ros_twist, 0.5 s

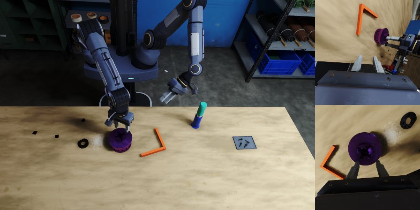R 568 23 103, 1 -1 -100, -45 -89 0, 50. L 436 240 159, 30 -64 -71, 30 -64 71, 32. Base. Camera 1146 90 987, -63 10 -77, 6 99 8

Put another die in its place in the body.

right_twist: {linear: {x: -0.001, y: 0.004, z: 0.028}, angular: {x: 0.00, y: 0.00, z: 0.00}}
right_gripper: {position: 0.050}
left_twist: {linear: {x: 0.000, y: 0.000, z: 0.000}, angular: {x: 0.00, y: 0.00, z: 0.00}}
left_gripper: {position: 0.032}
cmd_vel: {linear: {x: 0.000, y: 0.000}, angular: {z: 0.000}}
